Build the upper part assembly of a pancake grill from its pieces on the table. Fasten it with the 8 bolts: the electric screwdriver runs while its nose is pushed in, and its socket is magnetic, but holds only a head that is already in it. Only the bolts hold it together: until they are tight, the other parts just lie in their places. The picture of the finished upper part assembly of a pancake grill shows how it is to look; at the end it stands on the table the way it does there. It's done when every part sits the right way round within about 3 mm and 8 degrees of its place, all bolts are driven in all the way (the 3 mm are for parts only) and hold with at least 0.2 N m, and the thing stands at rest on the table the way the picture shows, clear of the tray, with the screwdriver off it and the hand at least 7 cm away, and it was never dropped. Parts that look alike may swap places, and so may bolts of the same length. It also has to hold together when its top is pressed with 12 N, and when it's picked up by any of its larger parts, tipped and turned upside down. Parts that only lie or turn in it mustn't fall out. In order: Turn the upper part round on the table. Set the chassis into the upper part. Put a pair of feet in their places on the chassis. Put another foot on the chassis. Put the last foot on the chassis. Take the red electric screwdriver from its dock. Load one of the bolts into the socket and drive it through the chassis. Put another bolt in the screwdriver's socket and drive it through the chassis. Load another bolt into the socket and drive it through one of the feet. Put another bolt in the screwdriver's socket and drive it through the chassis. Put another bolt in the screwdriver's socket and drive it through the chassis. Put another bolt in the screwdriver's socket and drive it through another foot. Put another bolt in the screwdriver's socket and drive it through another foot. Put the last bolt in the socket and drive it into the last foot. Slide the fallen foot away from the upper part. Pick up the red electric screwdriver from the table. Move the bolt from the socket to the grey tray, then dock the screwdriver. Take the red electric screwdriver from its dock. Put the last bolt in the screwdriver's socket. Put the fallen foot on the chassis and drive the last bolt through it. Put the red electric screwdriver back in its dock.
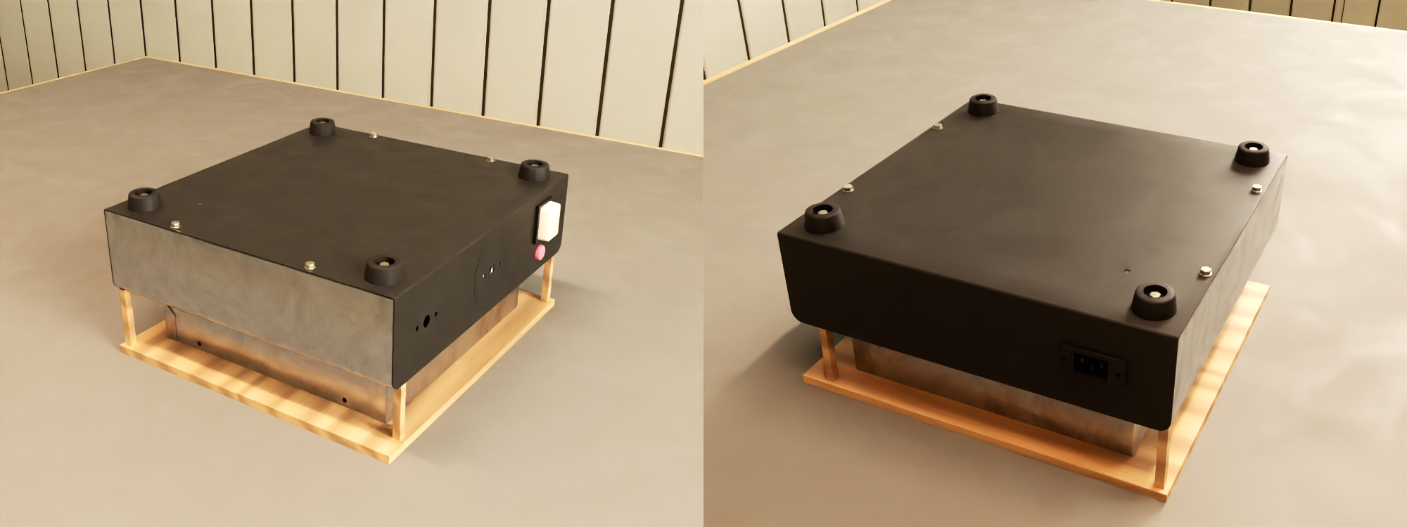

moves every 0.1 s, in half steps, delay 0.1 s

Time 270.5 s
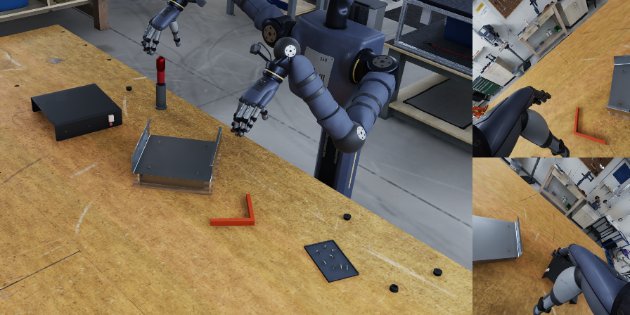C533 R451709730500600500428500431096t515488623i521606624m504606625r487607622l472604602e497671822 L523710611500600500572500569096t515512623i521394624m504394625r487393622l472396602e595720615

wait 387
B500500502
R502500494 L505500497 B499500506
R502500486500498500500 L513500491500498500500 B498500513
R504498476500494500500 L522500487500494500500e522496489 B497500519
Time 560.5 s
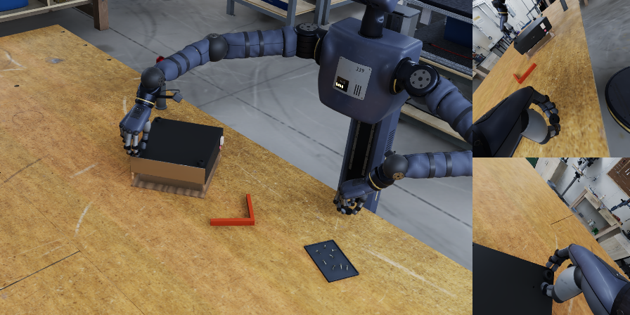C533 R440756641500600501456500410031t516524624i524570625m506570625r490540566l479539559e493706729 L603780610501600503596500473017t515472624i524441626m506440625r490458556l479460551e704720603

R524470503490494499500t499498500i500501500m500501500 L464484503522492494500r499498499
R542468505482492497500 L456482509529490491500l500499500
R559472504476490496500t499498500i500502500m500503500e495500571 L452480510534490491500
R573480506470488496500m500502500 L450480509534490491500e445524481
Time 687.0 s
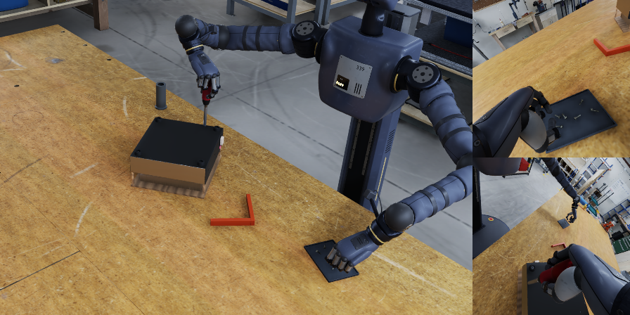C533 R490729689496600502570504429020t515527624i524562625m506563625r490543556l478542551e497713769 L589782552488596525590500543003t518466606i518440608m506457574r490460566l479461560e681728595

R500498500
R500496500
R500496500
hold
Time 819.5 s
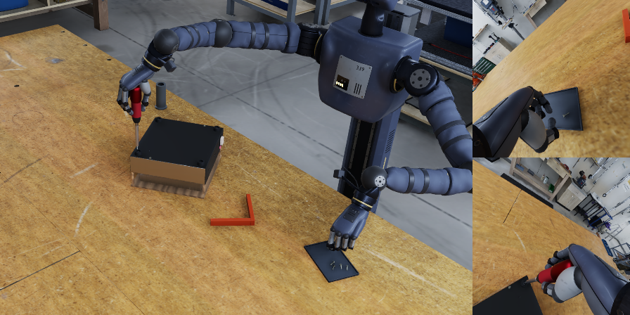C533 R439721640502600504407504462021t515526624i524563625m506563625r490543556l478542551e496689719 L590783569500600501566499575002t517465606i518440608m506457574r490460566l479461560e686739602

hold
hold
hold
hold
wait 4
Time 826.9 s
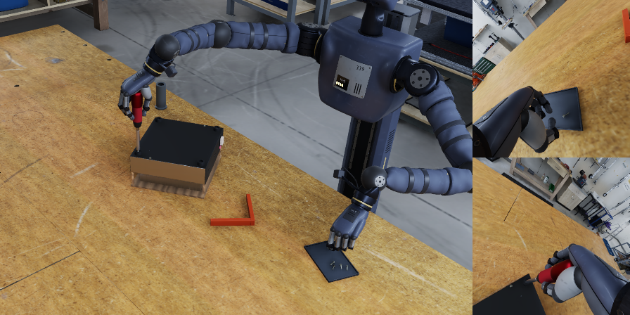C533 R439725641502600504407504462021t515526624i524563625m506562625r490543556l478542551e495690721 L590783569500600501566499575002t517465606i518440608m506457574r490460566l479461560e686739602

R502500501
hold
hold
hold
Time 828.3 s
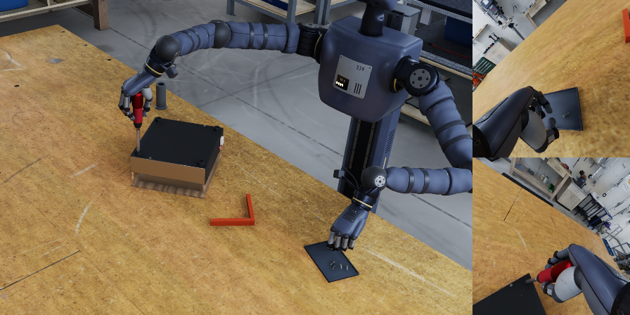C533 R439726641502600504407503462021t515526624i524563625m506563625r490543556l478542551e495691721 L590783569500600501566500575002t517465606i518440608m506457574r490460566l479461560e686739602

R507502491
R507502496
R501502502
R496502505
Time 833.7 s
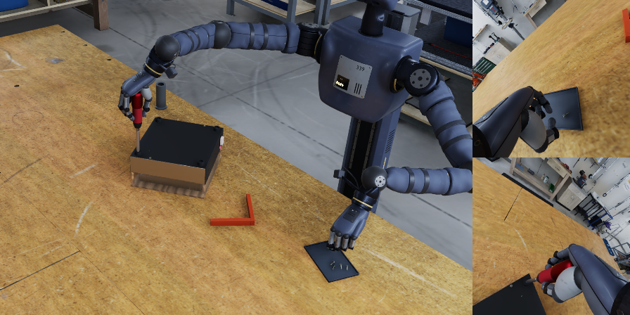C533 R439726641502600504407503462021t515526624i524563625m506562625r490543556l478542551e495691721 L590783568500600501566500575002t517465606i518440608m506457574r490460566l479461560e686739602

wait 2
Rt503524492i497485494m500492497
R500506500t503527491i497484494
R500512500m500491496
R500514500t503528490i497483494m500490496
hold
R500512500
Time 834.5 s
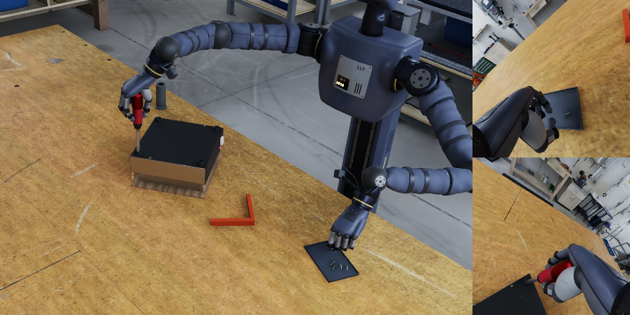C533 R440726641502600503407503462021t515526624i523563625m506562625r490543556l478542551e495691721 L590783569500600501566500575002t517465606i518440608m506457574r490460566l479461560e686739602

hold
R498512501m500491496
Rt504527491i498484494
hold
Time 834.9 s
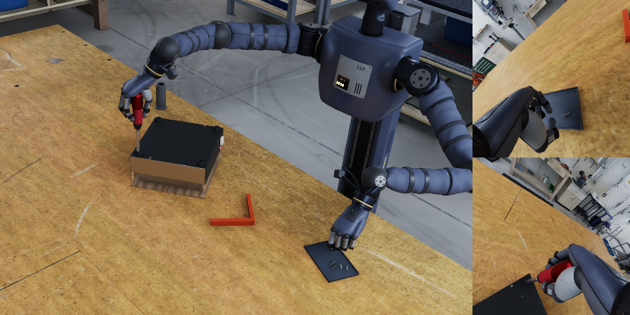C533 R439727641502600503407503462021t515527624i523563625m507562625r490543556l478542551e495692721 L590783569500600501566500575002t517465606i518440608m506457574r490460566l479461560e686739602

R500512500t503526491
Rm499491497
hold
Re500538492
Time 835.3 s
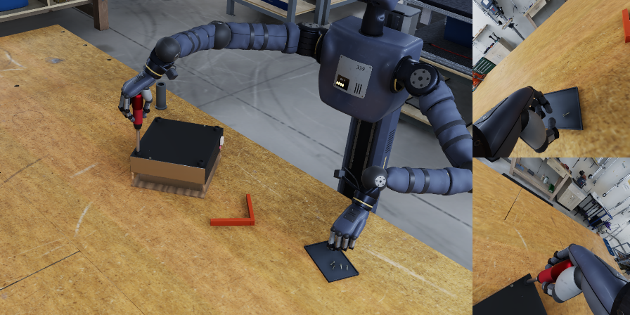C533 R440727641502600503407503462021t514527624i524563625m506563625r490543556l478542551e495692721 L590783569500600501566500575002t517465606i518440608m506457574r490460566l479461560e686739602

Le501496496
R498514501501500498500t504525491
Rt504525492
hold
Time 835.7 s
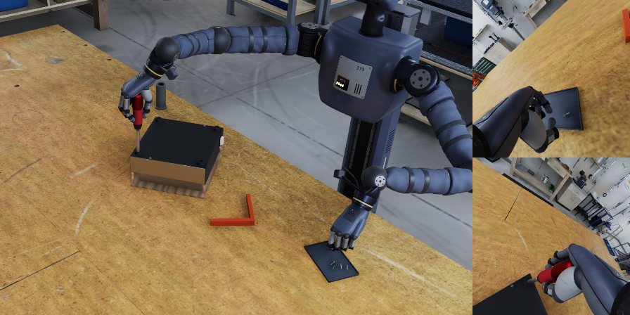C533 R440727641502600503407503462021t514527624i524563625m506563625r490543556l478542551e495696720 L590783568500600501566500575002t517465606i518440608m506457574r490460566l479461560e686738602

hold
R498512499
R498514499
hold
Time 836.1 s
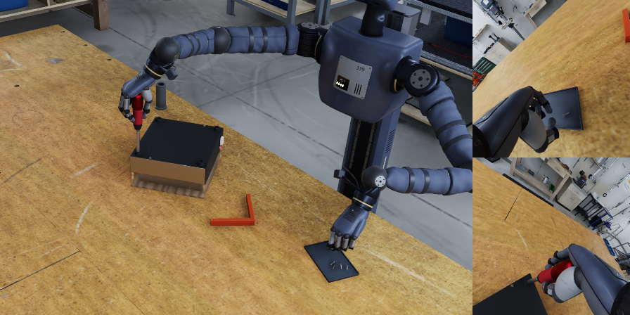C533 R440727641502600503407503462021t514526624i524563625m506562625r490543556l478542551e495696721 L590783569500600501566500575002t517465606i518440608m506457574r490460566l479461560e686739602

hold
hold
hold
R500514500i498485495
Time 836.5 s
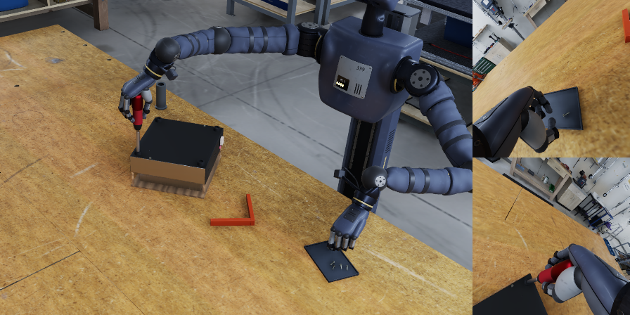C533 R440728641502600503407503462021t514526624i524563625m506562625r490543556l478542551e495696720 L590783569500600501566500575002t517465606i518440608m506457574r490460566l479461560e686739602

hold
hold
L496504501
Rt504524492 L493508504
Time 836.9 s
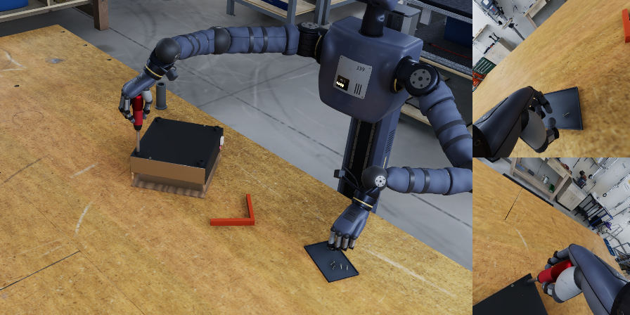C533 R440728641502600503407503462021t514527624i524563625m506563625r490543556l478542551e495696721 L590783569500600501566500575002t517465606i518440608m506457574r490460566l479461560e686739602

L489514509498498499500
R498514499 L487518511
L486520513500498500500
Rt504525492 L487522511
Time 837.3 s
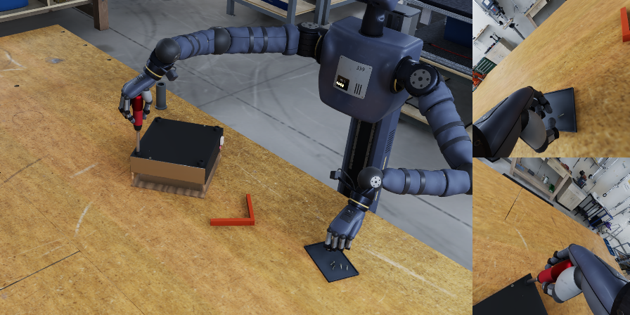C533 R440728641502600503407503462021t514527624i524563625m506562625r490543556l478542551e495696720 L588785571500600500565500576002t517465606i518440608m506457574r490460566l479461560e684741602

L487520509
Ri497485494 L490516506
L495512503
L498508499
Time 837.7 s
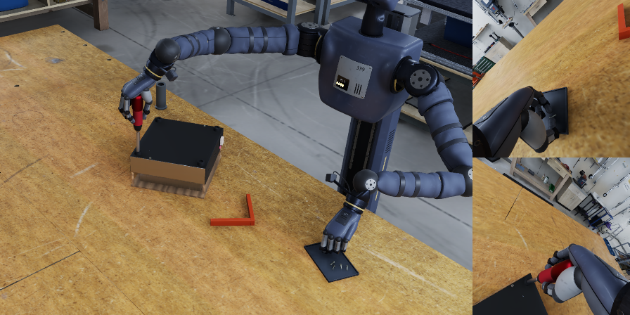C533 R440728641502600503407503462021t514527624i524563625m506562625r490543556l478542551e495696720 L586789572500600500565500576002t517465606i518440608m506457574r490460566l479461560e683743603

L498506499
R499514502t507526491m500490496 L500504500
Rt514526492 L500504500
R498512501 L500504500501498498500
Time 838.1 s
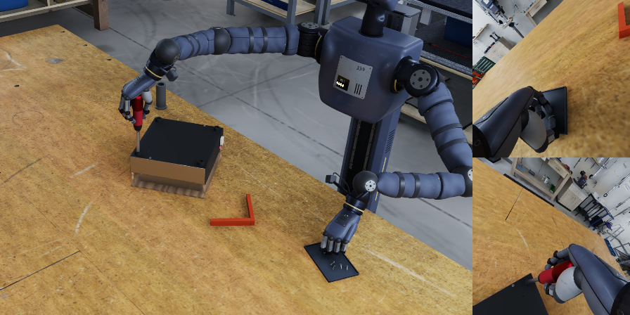C533 R440728641502600503408503462020t510527624i525562624m506563625r490543556l478542551e495697721 L586790572500600500565500576002t517465606i518440608m506457574r490460566l479461560e683744604

Ri496485495
R498514499 L498504499
Rt510526491
hold
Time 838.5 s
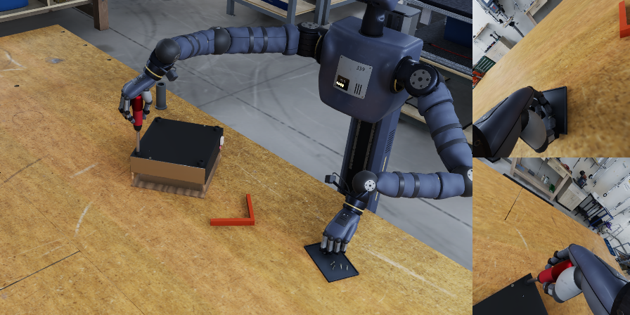C533 R440728641502600503408503462021t513527624i524563625m506563625r490543556l478542551e495697721 L586790572500600500564500577002t517465606i518440608m506457574r490460566l479461560e682744604

Rt509525491
hold
L498506499
Rt508526491 Li500500501
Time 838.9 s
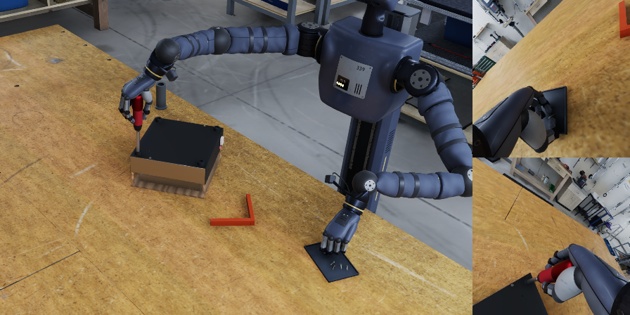C533 R440728641502600503407503462021t515527624i523563625m506562625r490543556l478542551e495697721 L586790572500600500564500577002t517465606i518440607m506457574r490460566l479461560e682744604

hold
Li499500501
Lt500496500i500505500
R499514498
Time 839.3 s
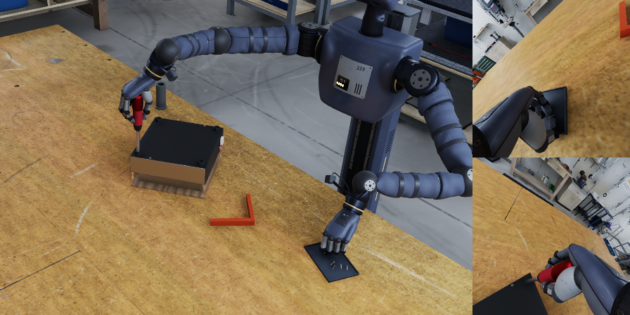C533 R440728641502600503407503462021t515527624i523563625m506562625r490543556l478542551e495697721 L586790572500600500564500577002t517465606i518441607m506457574r490460566l479461560e682744604

Rt507526491
Lt500498500i500504500
L498500499i500504501
Lt500502500i500500501
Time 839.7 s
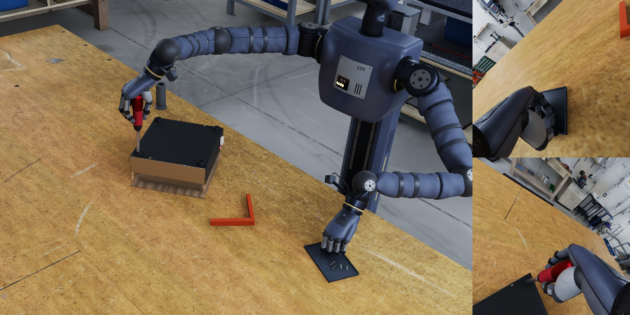C533 R440728641502600503407503462021t515527624i523563625m506562625r490543556l478542551e495697721 L586790572500600500564500577000t517461606i519446607m507457574r490460566l479461560e682744604

L498508499t501498498i501503498m500500499r500500499l500500499
Lt501493496i501507496m500500497r500500497l500500497
Lt501490495i501509496l501500497
Lt501493497i502507497m500500497r500500497
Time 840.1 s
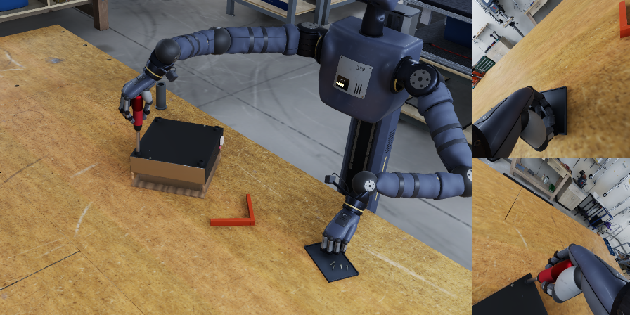C533 R440728641502600503407503462021t515527624i523563625m506562625r490543556l478542551e495696721 L586790572500600500564500577000t518461605i519448607m507457573r490460564l478461558e682744604

Rt506526491 Lt500495498i500505497m500500497r500500497l501499498
Lt501496498i497503498m500500497l500500498
Lt502497499i497502499m500500497r500499498l500500498
Ll500499499
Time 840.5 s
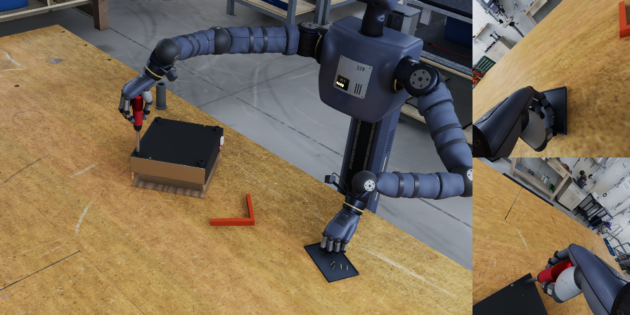C533 R440728641502600503407503462021t515527624i523563625m506562625r490543556l478542551e495697720 L586790572500600500564500577000t515461605i520449607m507457569r490460561l479460555e682744604

Li500502499r500499500l500499500
hold
Lt503496499m500500501
hold
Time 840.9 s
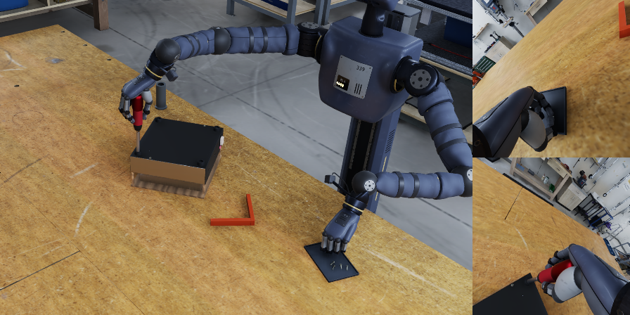C533 R440728641502600503407503462021t515527624i523563625m506562625r490543556l478542551e495697721 L586790572500600500564500577000t516461606i519449607m507457568r490459560l479459555e682744604

L501506498
L501504498
L501502498
L501498498
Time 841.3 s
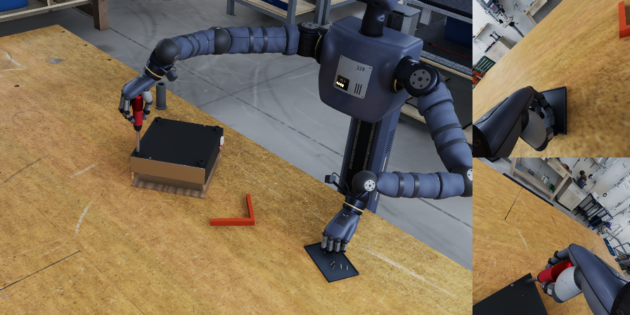C533 R440728641502600503407503462021t515527624i523563625m506562625r490543556l478542551e495697721 L586790572500600500564500577000t517461606i519448607m507457568r490459560l479459555e682744604

L501494498
L499488498
L499488498i501504498
L496490499t500496498m500499499
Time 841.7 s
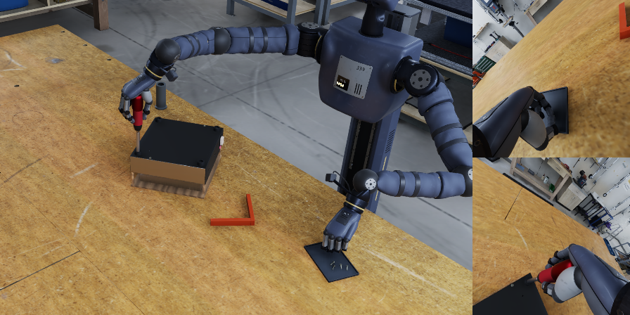C533 R440728641502600503407503462021t515527624i523563625m506562625r490543556l478542551e495697720 L587788572500600500564500577000t518460606i519448607m507457568r490459560l479459555e682743603

L496494499t500495497i501506497m500499498r500499499l500500499
Rm500490495 Lt500494497
Lt500493496i501507496m500500498r500499498l500500498
Lt501492496
Rt506527491 Li502508495m500500498r499500498l500499498
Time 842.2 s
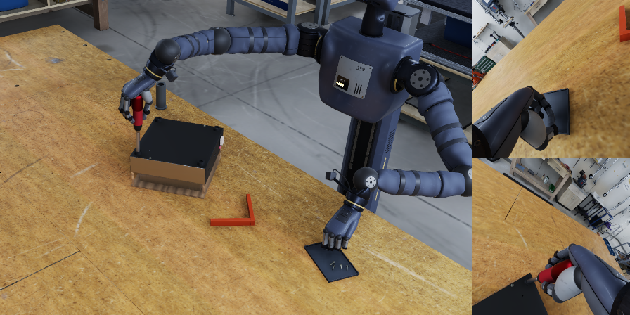C533 R440728641502600503407503462021t515527624i523563625m506562625r490543556l478542551e495696720 L587787572500600500564500577000t518461606i519448608m507456566r490458559l478459554e682743603

Ri498483494 Lt501491495r499499498
L498500499i502509494m500499498
L499500498500504500500l500500499
L497500497500506500500r500500499
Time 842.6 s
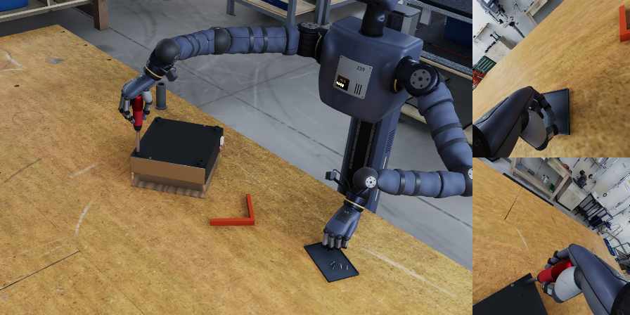C533 R440728641502600503407503462021t515527624i524563625m506562625r490543556l478542551e495696720 L587787572500600500564500577000t518460606i519448608m507455564r490457557l478458552e682743603

L498502493500512500500m500500499
L498502491500520500500
L498502491500526500500
L498500493500528500500
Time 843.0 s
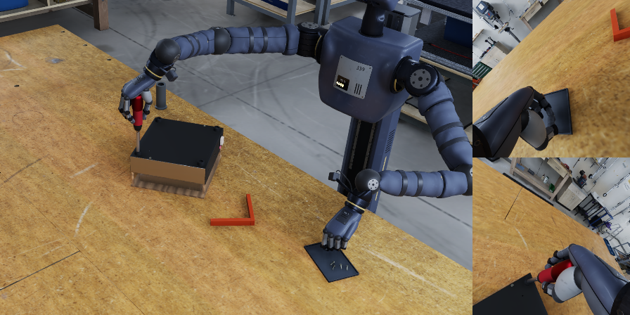C533 R440728641502600503407503462021t515527624i525563625m506562625r490543556l478542551e495696720 L586787571500600500571500570000t518460606i519448608m507455563r490457556l478459551e683741602

Rt506526491 L497500495502526501500
L497500495502526501500
L499502496500536500500
L499502496500554500500
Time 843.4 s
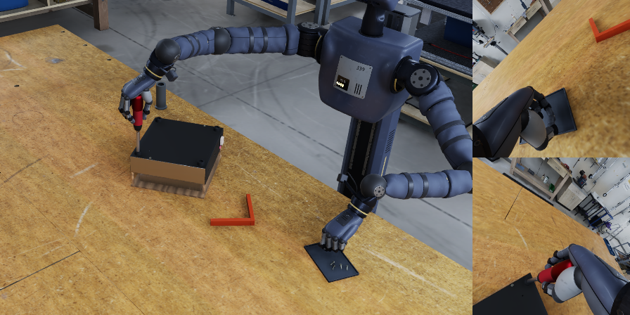C533 R440728641502600503407503462021t515527624i525563625m506562625r490543556l478542551e495696720 L586787570500600500584500555000t518460606i519448608m507455563r490457556l478459551e685739601

L499502496500568500500
L499500496500574500500
L499500498500576500500
L496500499500576500500
